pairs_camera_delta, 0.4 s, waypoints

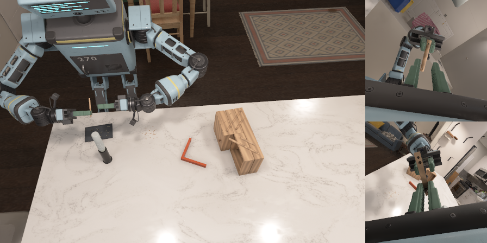R -422 -39 1158, 100 -7 4, 4 5 -100, 9. L -364 -67 1158, -100 8 -5, 5 6 -100, 24. Base. Camera 1166, -1 -60 -80

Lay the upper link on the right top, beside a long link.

R: grip=-3 | L: position x=-24 y=+3 z=+5 rotation rx=-0.6 ry=-8.6 rz=+0.8 grip=-1 | base forward=+0 left=+0 turn_left=+0.0
